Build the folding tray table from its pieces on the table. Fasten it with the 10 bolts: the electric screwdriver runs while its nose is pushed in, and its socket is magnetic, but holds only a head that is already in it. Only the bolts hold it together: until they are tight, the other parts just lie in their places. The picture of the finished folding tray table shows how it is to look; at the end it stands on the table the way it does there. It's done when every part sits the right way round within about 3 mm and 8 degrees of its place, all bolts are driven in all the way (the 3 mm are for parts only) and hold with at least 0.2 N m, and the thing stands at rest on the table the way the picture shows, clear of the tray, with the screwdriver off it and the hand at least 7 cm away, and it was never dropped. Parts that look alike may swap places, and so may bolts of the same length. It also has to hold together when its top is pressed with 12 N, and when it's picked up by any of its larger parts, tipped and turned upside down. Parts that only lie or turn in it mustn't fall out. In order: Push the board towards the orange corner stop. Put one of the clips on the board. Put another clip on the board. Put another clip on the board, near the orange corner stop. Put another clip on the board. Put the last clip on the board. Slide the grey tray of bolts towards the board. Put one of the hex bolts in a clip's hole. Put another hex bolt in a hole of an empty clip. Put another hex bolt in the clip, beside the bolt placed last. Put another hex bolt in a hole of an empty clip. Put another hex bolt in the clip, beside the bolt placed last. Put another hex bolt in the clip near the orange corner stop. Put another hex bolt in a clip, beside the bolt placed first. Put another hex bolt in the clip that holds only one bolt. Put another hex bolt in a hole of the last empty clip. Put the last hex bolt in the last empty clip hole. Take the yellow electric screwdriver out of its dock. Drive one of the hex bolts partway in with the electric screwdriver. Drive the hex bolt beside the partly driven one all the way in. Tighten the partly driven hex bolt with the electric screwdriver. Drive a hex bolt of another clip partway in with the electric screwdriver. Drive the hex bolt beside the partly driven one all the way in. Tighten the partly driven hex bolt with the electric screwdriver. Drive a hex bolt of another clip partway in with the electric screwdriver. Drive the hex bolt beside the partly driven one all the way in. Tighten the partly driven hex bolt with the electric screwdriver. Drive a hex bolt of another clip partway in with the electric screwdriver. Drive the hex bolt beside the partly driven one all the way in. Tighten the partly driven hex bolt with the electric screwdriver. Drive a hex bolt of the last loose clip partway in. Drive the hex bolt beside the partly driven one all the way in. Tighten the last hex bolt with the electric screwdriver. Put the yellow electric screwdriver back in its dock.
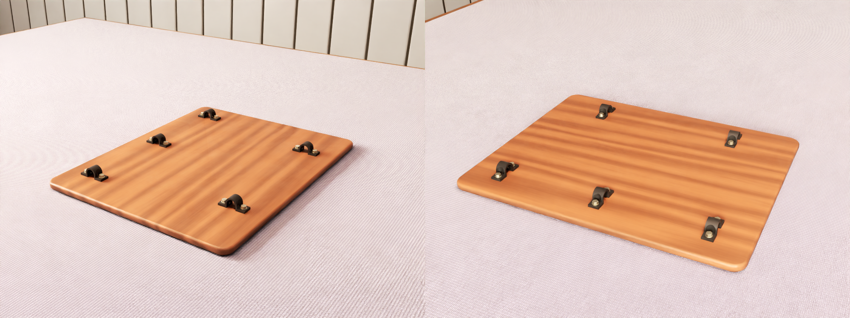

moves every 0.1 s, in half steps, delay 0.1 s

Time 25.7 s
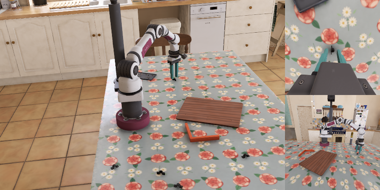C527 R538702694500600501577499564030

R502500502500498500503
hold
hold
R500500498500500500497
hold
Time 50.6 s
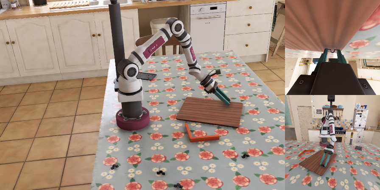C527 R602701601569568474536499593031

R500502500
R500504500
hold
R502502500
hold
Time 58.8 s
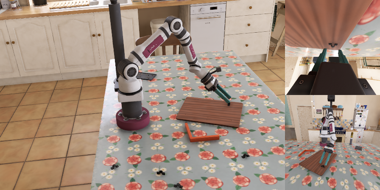C527 R602698601568568474536499593039

R511492465501522506500
R514490450504532507500
R516490438506542509500
R516490427510550510500
R512492418513554512503
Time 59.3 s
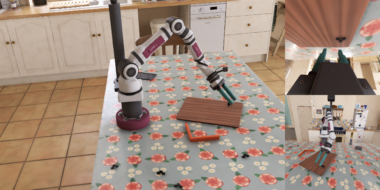C527 R606695589554574459561499579039

R508494409515560513500
R505496403517564513500
R502498402520568510500
R500500398522568508495
R497502396524568505500
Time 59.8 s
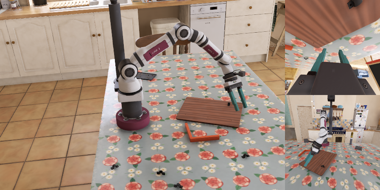C527 R609694567523584451592498540042

R493500397523568503500
R489502398524566499500
R485506399522566498500
R481506398521566494500
R479502398521564492500
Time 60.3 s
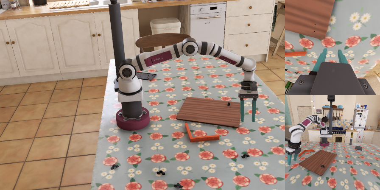C527 R607694540494594467598499479037

R475502397518564488500
R471506400516564487500
R468510402516564487500
R462514406515564485500
R462516414511558483500
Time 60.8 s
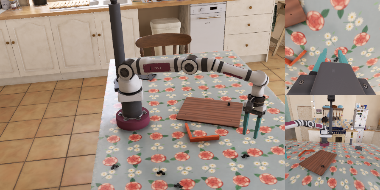C527 R601696513491599490569499428037

R464516424507552484500
R472516442504540489500
R482514461502526491500
R489512478501514496500
R496510493
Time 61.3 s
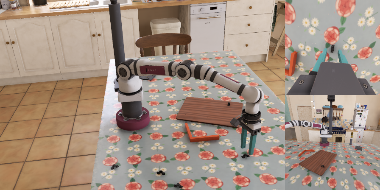C527 R593700495501600500534500406037

hold
R502502502
R502500500
hold
hold
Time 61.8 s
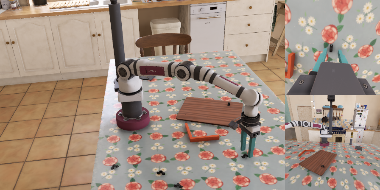C527 R592701494501600500531499405037

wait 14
R500500500500500500491
R499504504500502500500
R500506508
R500506510500502500500
R499508506
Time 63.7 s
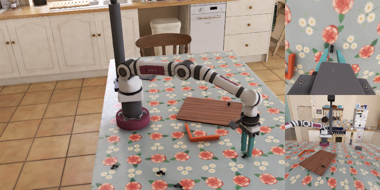C527 R592702496501600500530499405028

R501512504
R500512502
R498512500500500500503
R498510498
R498510498
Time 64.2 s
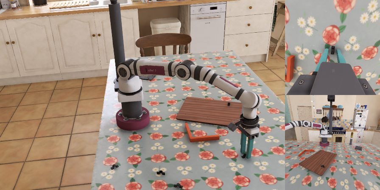C527 R592705496501600500530499405028

R500510500500500500496
R500510500
R502508500
R500500500
hold
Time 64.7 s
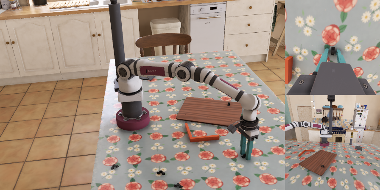C527 R592707496501600500530500405027

hold
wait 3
R500500500500500500473
hold
hold
hold
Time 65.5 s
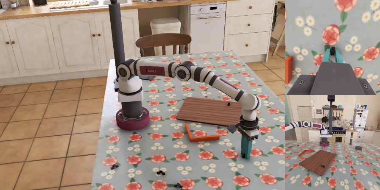C527 R592707496501600500530499405011

hold
hold
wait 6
R500498500
R500492500
R500482500
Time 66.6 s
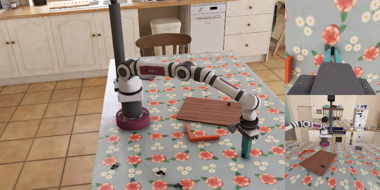C527 R592706496501600500530499405011

R502472500
R504466507500498500500
R507464523500490500500
R511466543500482500500
R517472564500474500500
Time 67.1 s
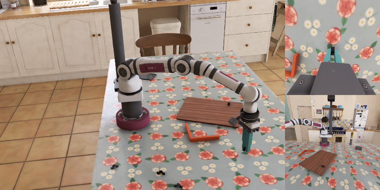C527 R593698499502600499535499406011

R519480582502468500500
R516488597502464502500
R513494605502460502500
R511500604500458502500
R509502602502456500500
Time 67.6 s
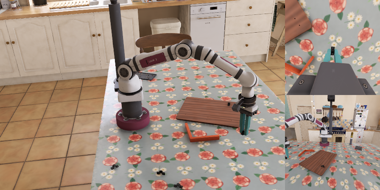C527 R597695523502600500562499422011

R505506605502456500500
R501508604502458500500
R494510599502460502500
R489514588502462502500
R490520571502468502500
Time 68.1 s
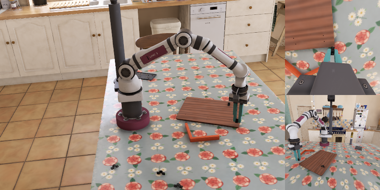C527 R597697549501600500587499450011

R492520553502478500500
R496520531500488500500
R498518513500494500500
R499514504
R500508500
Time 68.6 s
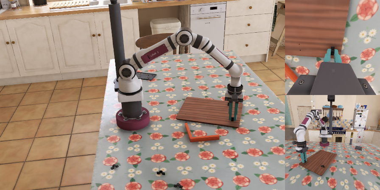C527 R595702559501600501593499463011

R500504500
hold
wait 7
R498500500
R498498500
R496498501
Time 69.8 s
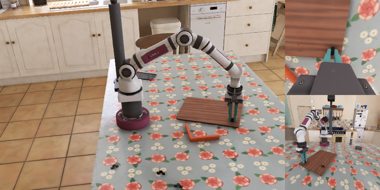C527 R595702559501600501593499463011

R496498501
R496498499500502500500
hold
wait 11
R498502500
R498504500
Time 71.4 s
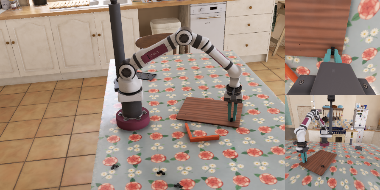C527 R594702559501600501593499463011

hold
R500502500
R500504500
hold
R500504500
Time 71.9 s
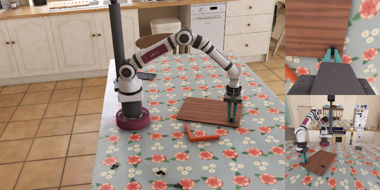C527 R594703559501600501593499463011

hold
R500504500
hold
R498504500
hold
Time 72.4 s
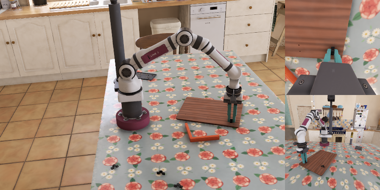C527 R594704559501600501593499463011

R500504498
R500504498
R500504500
hold
hold
hold
R500502500
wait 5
R500502500500500500515
R500502500500500500509
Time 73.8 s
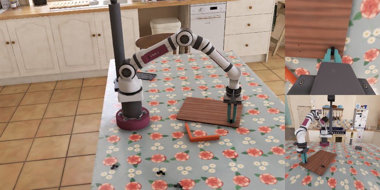C527 R594704559501600501593499462011

hold
hold
hold
R498498500
R498494500
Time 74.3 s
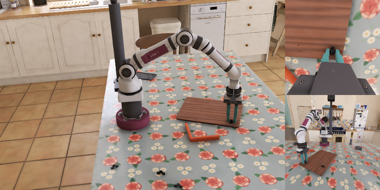C527 R594704559501600501593499462020

R498486500
R500480498
R500480500
R502484502
hold
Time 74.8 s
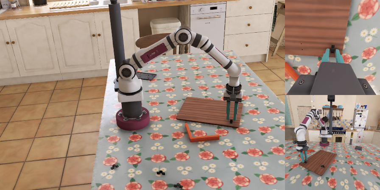C527 R594700559501600501593499462020

R500496500
hold
hold
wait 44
R499498496500502500500
R498494490500504500504
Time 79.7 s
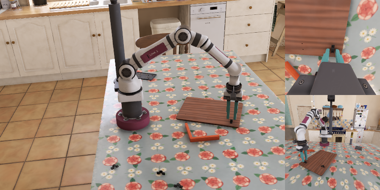C527 R594699558501600501592499462020

R497492474500508500500
R495490454500514500503
R488492431500522500500
R482496410500530500504
R475498399500534500500
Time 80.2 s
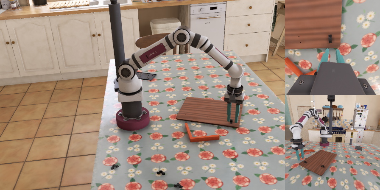C527 R592697547501600501587499451023

R471500396498536500503
R467500399498536500500
R464500401498536500500
R457500401498536500500
R451500400498534500503
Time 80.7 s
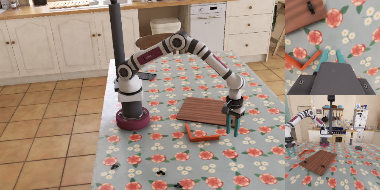C527 R584697520502600501567500425026

R444500403498536500500
R439500410498536500500
R435502413498536502500
R435504413498534502504
R434502416498536502500
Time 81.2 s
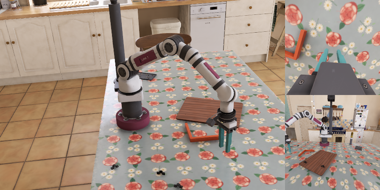C527 R569697496502600501540500408033

R431500420498536500500
R424500426498534500500
R418500429498534500500
R417502431498536502500
R415504432498536502505
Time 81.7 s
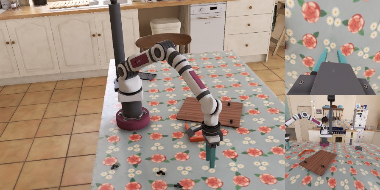C527 R550697476502600500509500400033

R412504438498534502500
R410500447498534502500
R416500458500532500497
R425502464500528500500
R441508471498522502500
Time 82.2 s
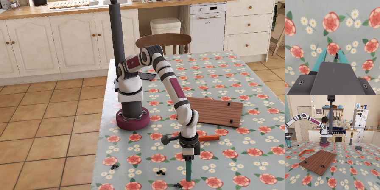C527 R527698461502600500479500402037

R460512482498514502500
R478512490
R491510498
R498506498
hold
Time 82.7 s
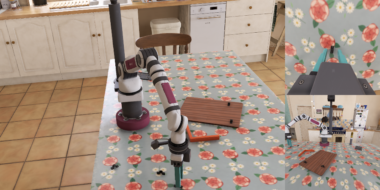C527 R520701458501600499470499405035

hold
R500500500500502500500
hold
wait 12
R498502502500500500493
R495506503
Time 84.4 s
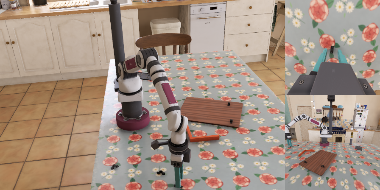C527 R520701458501600499470499405035

R493510504500502500500
R493510506
R496510503
R498512500
R500512500
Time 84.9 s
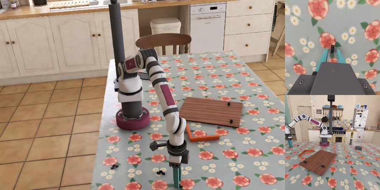C527 R518703458501600499469499405028

R500512500500502500503
R500510500
R498510500
R498510500
R500510502500500500496
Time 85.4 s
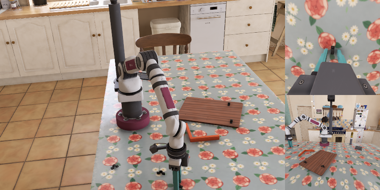C527 R518706458501600499468499405031

R500508502
R500500500
hold
hold
hold
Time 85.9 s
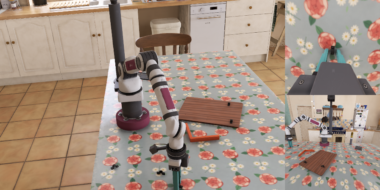C527 R518707458501600499468500405027

hold
hold
R500500502500500500473
hold
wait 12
R500494500
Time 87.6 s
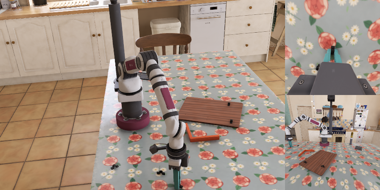C527 R518707459501600499468500405011

R500488500
R502478502500498500500
R505470503
R517466511500494502500
R535466521500488502500
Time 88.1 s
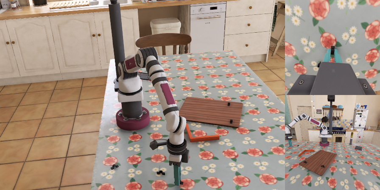C527 R519701459501600499469499405011

R556474535500480500500
R571484547502474500500
R576490560502468500500
R576492570502466498500
R575494577502466498500
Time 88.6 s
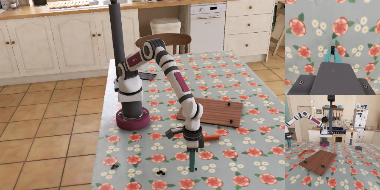C527 R535696471500600499491499400011

R576494581502464500500
R573496585502464500500
R567496588502464500500
R562500593502464500500
R561502598502464498500
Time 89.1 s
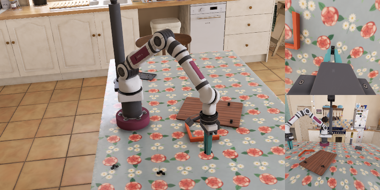C527 R553695494500600499523499403011

R554502603502462498500
R546502607502462500500
R538504608504462499500
R534504607504462499500
R528502609502460500500
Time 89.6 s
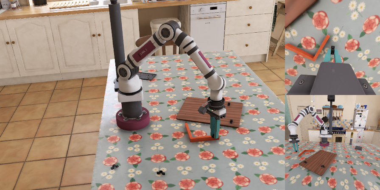C527 R565696521501600499554499416011

R521502612502460500500
R514504609504460499500
R509504604504460499500
R502506602502460500500
R496510603502460500500
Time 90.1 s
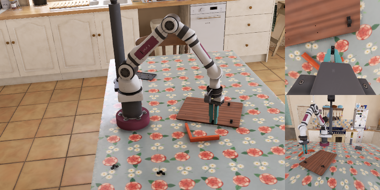C527 R569696549501600499580498440011

R492512589502464500500
R490514569502472502500
R491518545502482502500
R495522526502490500500
R498518513
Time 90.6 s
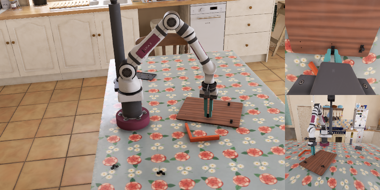C527 R567701568501600500593499463011

R499512504
hold
hold
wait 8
R500502500
hold
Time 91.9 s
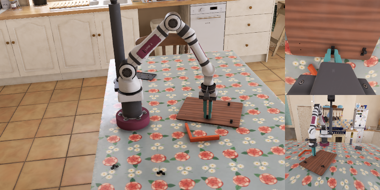C527 R567702568501600500593499463011

R500504500
hold
R500502500
R500502500
R500504502
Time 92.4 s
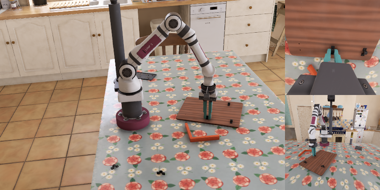C527 R567703568501600500593499463011

hold
R500502500
hold
R498504500
hold
R500504500
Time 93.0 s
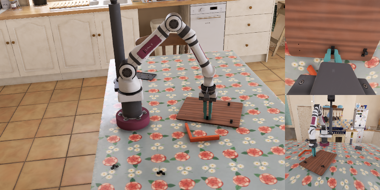C527 R567704569501600500593499463011

hold
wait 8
R500502500500500500515
R500502500500500500509
hold
hold
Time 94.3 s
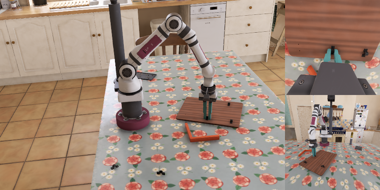C527 R567704569501600501593499463012

hold
R498500500
R498494500
R500486500
R502480498
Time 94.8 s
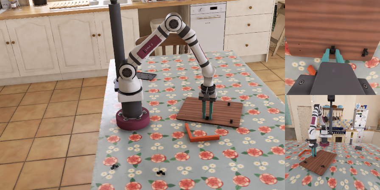C527 R567703569501600501593499463020

R502480498
R500486500
R500492502
R500496502
hold
